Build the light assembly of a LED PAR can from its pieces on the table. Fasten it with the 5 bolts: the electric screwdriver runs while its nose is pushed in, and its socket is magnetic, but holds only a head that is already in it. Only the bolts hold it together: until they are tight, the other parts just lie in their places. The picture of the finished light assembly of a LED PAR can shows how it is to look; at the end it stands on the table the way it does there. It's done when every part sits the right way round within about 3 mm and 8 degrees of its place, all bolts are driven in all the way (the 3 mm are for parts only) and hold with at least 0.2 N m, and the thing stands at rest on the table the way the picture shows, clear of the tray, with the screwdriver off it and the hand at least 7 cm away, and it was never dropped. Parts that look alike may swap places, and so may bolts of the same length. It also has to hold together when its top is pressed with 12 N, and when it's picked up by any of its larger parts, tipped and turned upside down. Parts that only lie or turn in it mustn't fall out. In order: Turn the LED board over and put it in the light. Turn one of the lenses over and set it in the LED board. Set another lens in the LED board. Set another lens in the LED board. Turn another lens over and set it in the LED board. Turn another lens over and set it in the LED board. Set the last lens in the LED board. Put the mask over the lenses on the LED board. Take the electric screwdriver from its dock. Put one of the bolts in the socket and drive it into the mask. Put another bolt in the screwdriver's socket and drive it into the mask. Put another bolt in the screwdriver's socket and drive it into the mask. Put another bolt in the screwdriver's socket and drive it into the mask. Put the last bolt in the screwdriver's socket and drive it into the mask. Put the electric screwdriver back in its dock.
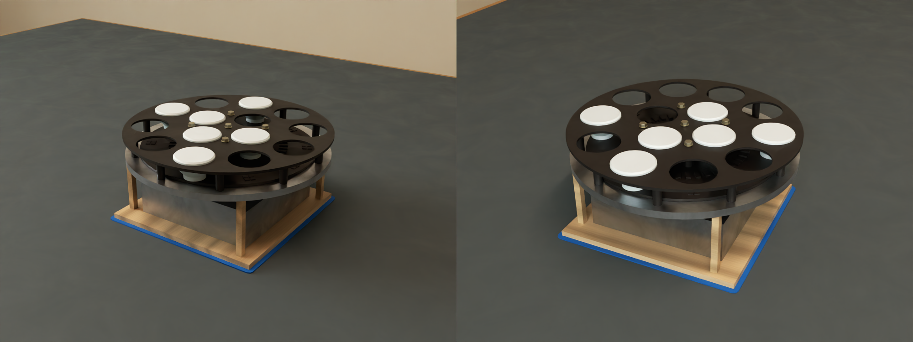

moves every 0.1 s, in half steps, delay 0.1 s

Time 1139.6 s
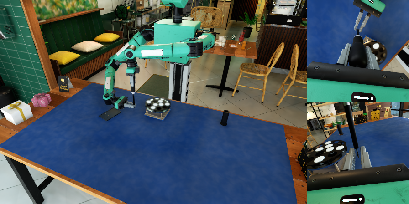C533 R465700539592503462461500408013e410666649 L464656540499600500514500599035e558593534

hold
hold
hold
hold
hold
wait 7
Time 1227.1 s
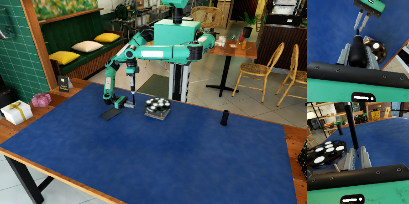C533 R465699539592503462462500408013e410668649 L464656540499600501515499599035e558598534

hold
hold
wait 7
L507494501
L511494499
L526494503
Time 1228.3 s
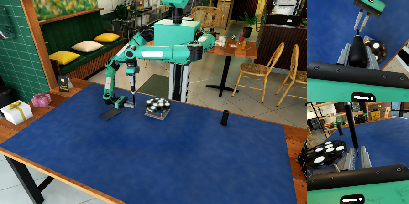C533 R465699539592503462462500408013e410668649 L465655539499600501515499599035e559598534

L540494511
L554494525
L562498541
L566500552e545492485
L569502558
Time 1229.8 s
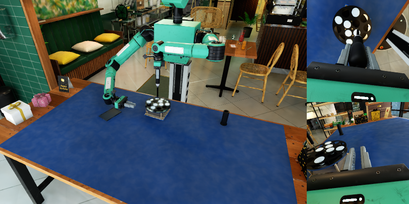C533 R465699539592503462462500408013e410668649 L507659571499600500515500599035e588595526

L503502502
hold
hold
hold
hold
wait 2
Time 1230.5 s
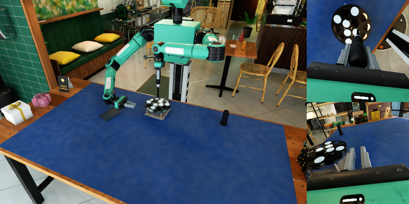C533 R465699539592503462462500408013e410668649 L507659571500600500515500599035e588596526

hold
hold
hold
hold
hold
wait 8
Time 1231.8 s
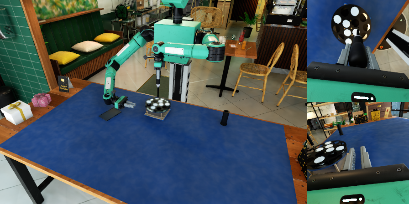C533 R465699539592503462462500408013e410668649 L507659571500600500515500599035e588596526

hold
hold
hold
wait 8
L500500503
L498504506
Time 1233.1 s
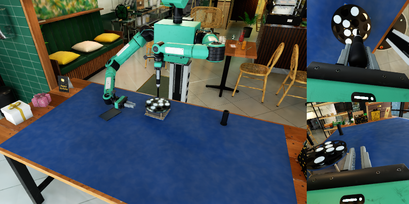C533 R465699539592503462462500408013e410668649 L507659572500600500515500599035e587596526

L498506506
L499502504
L500500503
L503500502
L504504501
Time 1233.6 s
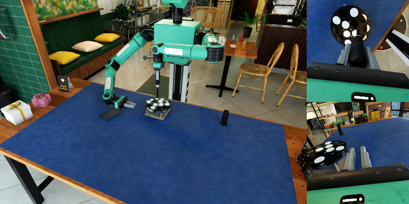C533 R465699539592503462462500408013e410668649 L506661572500600500515500599035e586597526

L504506501
L504506501
L503506502
L502508501
L502508501
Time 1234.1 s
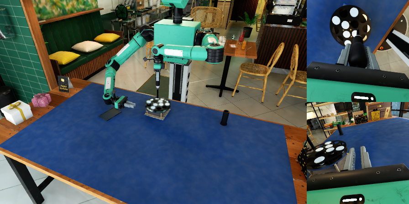C533 R465699539592503462462500408013e410668649 L506664572499600500515500599035e586598525

L503508502
L503506502e500500500
L503504502
L503502502
L503502502
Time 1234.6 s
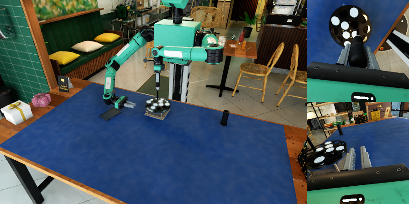C533 R465699539592503462462500408013e410668649 L506666572499600500515500599035e586599526

L504502501
L504496501
hold
hold
hold
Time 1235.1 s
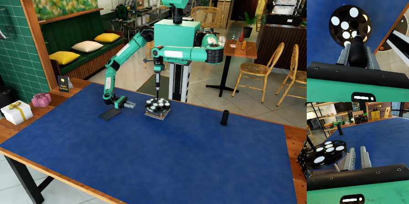C533 R465699539592503462462500408013e410668649 L506666572499600500515500599035e586599525

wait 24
L503500502
L503506502
L503510502
hold
hold
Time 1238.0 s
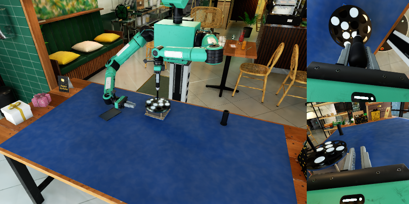C533 R465699539592503462462500408013e410668649 L506667572499600499515501599035e586599525

hold
hold
L504506501
hold
Le502524497
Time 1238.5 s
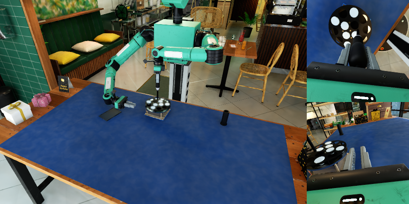C533 R465699539592503462462500408013e410668649 L506667572499600500515501599035e586600525

Re501500496 L503508502
Le500512500
R500500503
R489492504
R481492511
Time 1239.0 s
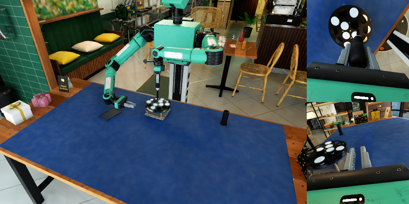C533 R464699540592503462462500408013e410668649 L506667572499600500515501599035e586602525

R466486517 L503508502
R454480522
R446474526
R447468524
R450464521 L504508501
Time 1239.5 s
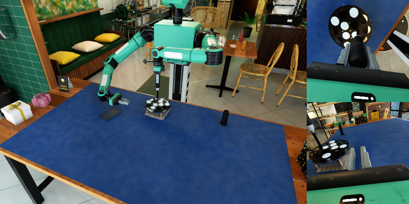C533 R452694545592503462462500408013e405664655 L506667572499600499515501599035e586602525

R458468518 L504508501
R473476514
R484484510
R493490505
L503508502
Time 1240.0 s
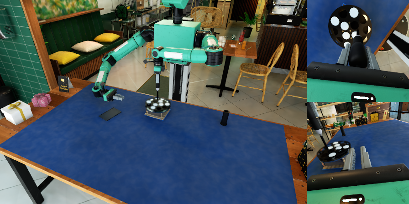C533 R444688548592503462462500408013e402660658 L506668572499600500515501599035e586602525

hold
hold
hold
L504508501
hold
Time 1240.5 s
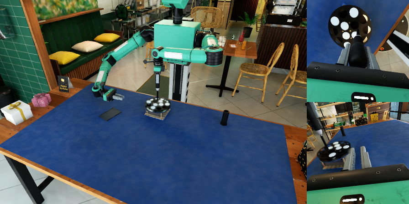C533 R444688548592503462462500408013e402660658 L506668572499600499515501599035e586602525

hold
L503508502
hold
hold
hold
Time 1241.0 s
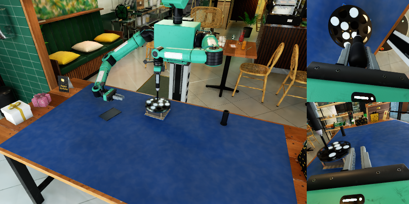C533 R444688548592503462462500408013e402660658 L506668572499600499515501599035e586602525

hold
L504508501
hold
hold
L503508502
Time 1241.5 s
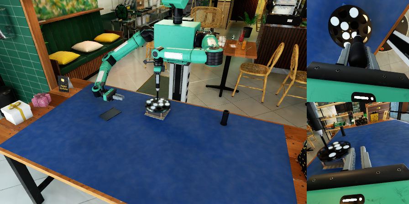C533 R444688548592503462462500408013e402660658 L506668572499600500515501599035e586602525

L503508502501500498500
hold
hold
hold
hold
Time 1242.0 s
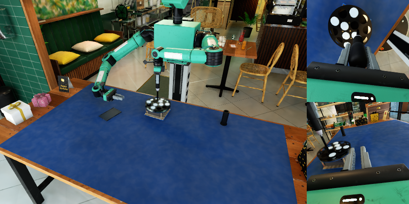C533 R444688548592503462462500408013e402660658 L506668572499600500515501599035e586602525

L503508502
hold
hold
L504508501
hold
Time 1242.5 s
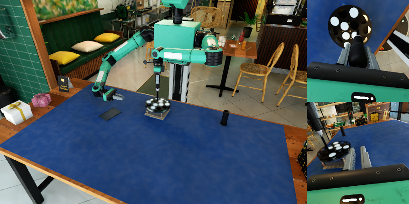C533 R444688548592503462462500408013e402660658 L506669572500600499515501599035e586603525

hold
L503508502
hold
hold
hold
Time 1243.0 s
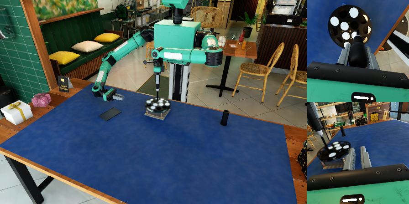C533 R444688548592503462462500408013e402660658 L506669572500600500515500599035e586603525

L504508501
hold
hold
hold
hold
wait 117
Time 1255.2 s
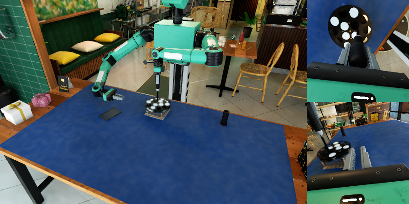C533 R444688548592503462462500408013e402660658 L506669572499600500515500599035e586603525

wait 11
L505502504
L508492503
L516476500
L531466494501498498500
L554460484500496497500
L570466476500494500500
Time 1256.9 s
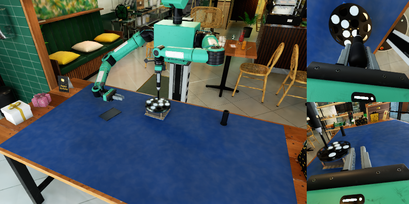C533 R444688548592503462462500408013e402660658 L510664571500600500514500599035e593599525

L582472468500494500500
L589480466500494500500
L591486466500494500500e612494510
L592490468500494500500
L592490468500494500500
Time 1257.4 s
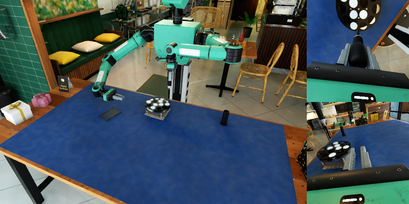C533 R444688548592503462462500408013e402660658 L532658562499600500509500600035e621598527

L595492468500494500500
L597494468501494498500e616504541
L597496468501494498500
L593494467498494499500
L592494468498494499500
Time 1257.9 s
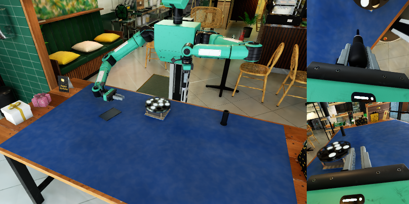C533 R444688548592503462462500408013e402660658 L557657554499600501503499600035e652600539

L592494468500494500500e599508569
Re501494493 L593496470500494500500
L593496470500494500500
L592496468498494499500
L591498466498494499500
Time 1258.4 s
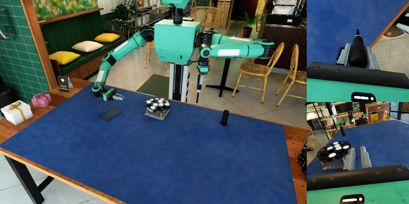C533 R444688548592503462462500408013e402659658 L582657545499600501498499600035e676603559

L589498466500494500500
L589498466500494500500
L590498467498494499500
L592500468498494499500
L589502469500494500500
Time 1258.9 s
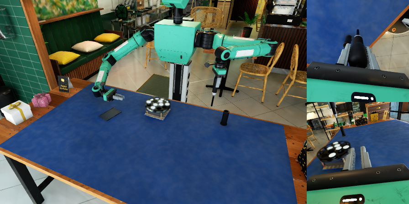C533 R444688548592503462462500408013e402659658 L606657536499600500492500600035e690607580

L582506471501494498500
L572508473501494498500
L551506482498496499500
L534504489
hold
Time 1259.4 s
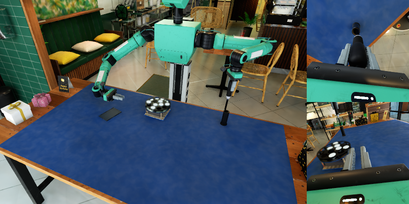C533 R445688548592503462462500408013e402659658 L624660529500600500488500599035e695608590

L504496501
hold
hold
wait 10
L499496502499500502500
hold
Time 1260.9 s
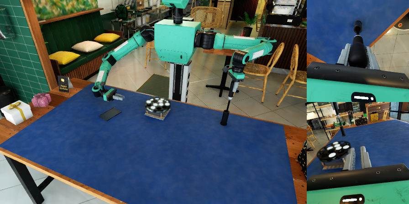C533 R445688548592503462462500408013e402659658 L626660528499600500488500599035e695608591

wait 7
L499498504
L499504504
L500512503
L500522503
L500532503
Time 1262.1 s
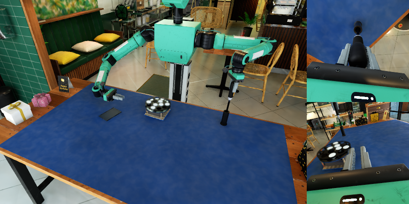C533 R445688548592503462462500408013e402659658 L626662528499600500488500599035e695608591

L500540503
L500546503
L502548504
L502548504
L500548503
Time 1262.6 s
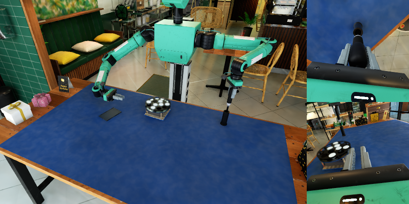C533 R445688548592503462462500408013e402659658 L626675528499600500488500599035e695608591

L499546502
L500538500
L499530502
L498520503
L498512503
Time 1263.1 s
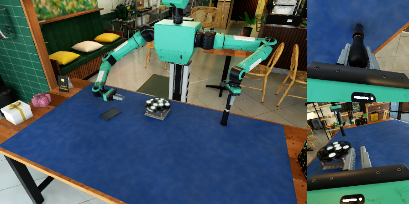C533 R445688548592503462462500408013e402659658 L626686528499600500488500599035e694608588

L500504503
L502500501
hold
hold
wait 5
L503500502501500498521
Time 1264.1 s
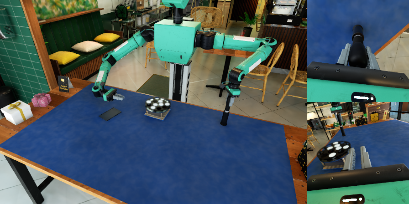C533 R444688548592503462462500408013e402659658 L625688528499600500488500599035e694608588

hold
L500500503498500499500
hold
hold
L500498503
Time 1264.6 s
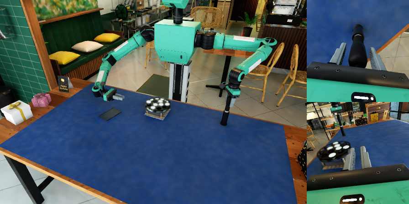C533 R445688548592503462462500408013e402659658 L626688528499600500488500599056e694608588

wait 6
L500496503
L500486503
L500470503
L500448503e504506508
L499430502
L497422500
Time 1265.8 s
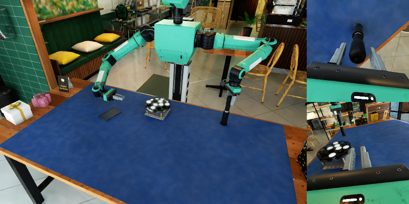C533 R445688548592503462462500408013e401660658 L626680528499600500488500599056e695608590

L497422500
L499440502
L500458503
L500478503
hold
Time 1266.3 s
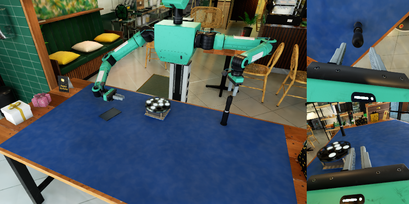C533 R444688548592503462462500408013e401660658 L625665528499600500488500599056e695608591

hold
hold
hold
hold
hold
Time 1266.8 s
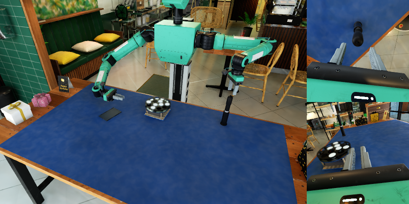C533 R445688548592503462462500408013e401660658 L625664528499600500488500599056e695608591

hold
hold
hold
hold
hold
